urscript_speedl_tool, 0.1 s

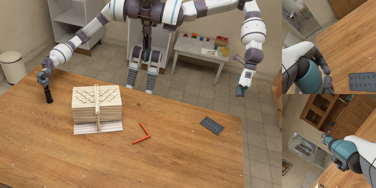R -503 945 1147, 80 -1 -60, -60 0 -80, 0, tips 84 117 98, 32 68 101, 7 61 93. L 682 863 1048, 0 100 0, 29 0 96, 0, tips 24 -46 133, 27 -70 135, 9 -54 93. Base. Camera 1150, 6 65 75, 100 -8 0

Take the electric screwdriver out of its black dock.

speedl(in_tool([0.116, 0.006, 0.001, 0.00, 0.00, 0.00]), a=5) # right
rq_move(255) # right
set_thumb([0.000, 0.000, 0.000]) # right
set_index([0.000, 0.000, 0.000]) # right
set_middle([0.000, 0.000, 0.000]) # right
speedl(in_tool([0.000, 0.000, 0.000, 0.00, 0.00, 0.00]), a=5) # left
rq_move(255) # left
set_thumb([0.000, 0.000, 0.000]) # left
set_index([0.000, 0.000, 0.000]) # left
set_middle([0.000, 0.000, 0.000]) # left
set_base([0.000, 0.000, 0.00])
